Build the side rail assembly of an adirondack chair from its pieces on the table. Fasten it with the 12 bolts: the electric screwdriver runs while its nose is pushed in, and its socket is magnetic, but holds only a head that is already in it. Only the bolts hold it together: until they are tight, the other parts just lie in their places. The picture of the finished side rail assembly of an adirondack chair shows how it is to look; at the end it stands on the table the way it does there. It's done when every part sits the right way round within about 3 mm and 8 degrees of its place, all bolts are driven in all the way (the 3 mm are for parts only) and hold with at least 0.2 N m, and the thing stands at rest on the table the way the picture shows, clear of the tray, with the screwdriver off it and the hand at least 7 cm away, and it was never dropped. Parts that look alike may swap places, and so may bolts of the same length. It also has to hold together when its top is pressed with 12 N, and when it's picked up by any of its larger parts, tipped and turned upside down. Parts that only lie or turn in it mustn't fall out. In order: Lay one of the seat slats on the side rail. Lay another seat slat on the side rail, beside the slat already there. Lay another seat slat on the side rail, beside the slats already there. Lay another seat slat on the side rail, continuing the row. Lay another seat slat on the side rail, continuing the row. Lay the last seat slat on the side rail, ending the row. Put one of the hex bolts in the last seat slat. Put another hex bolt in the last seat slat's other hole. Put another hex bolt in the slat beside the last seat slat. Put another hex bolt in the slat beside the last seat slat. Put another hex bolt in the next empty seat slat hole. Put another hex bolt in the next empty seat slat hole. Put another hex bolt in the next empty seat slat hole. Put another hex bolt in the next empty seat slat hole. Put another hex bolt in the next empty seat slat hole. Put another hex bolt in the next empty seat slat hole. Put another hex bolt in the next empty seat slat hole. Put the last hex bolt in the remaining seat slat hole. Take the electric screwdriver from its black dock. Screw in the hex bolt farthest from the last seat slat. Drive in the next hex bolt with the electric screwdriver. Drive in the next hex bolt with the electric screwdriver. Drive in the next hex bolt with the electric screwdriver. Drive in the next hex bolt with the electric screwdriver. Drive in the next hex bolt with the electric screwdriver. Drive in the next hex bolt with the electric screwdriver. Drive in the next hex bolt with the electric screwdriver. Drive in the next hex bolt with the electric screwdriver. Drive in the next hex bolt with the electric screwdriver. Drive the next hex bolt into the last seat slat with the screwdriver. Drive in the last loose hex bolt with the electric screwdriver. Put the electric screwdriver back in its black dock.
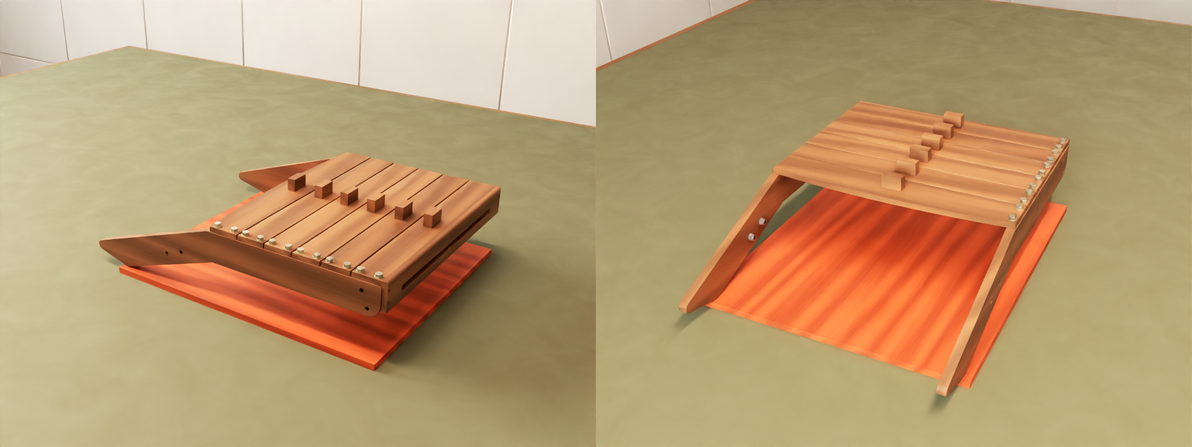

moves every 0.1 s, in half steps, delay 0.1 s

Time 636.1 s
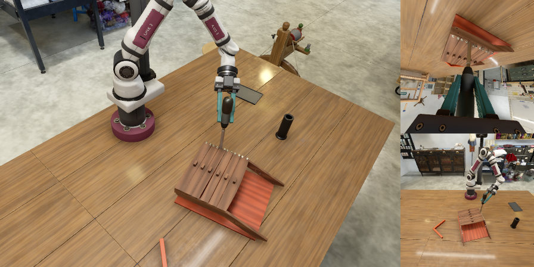C546 R531657419498555416600501498029

R501502518485500502500
R500504516486500499500
R500504516486500499500
R501502513488500500500
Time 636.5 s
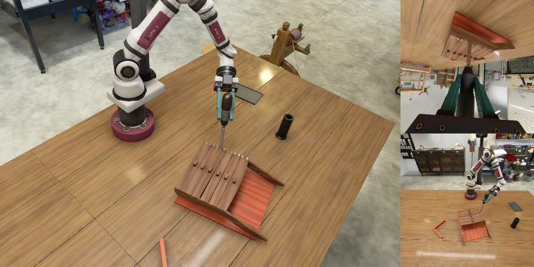C546 R531657423497543410600501498029

R501502511491500500500
R501498506494498501500
R499494503496498500500
R499488498500500500500
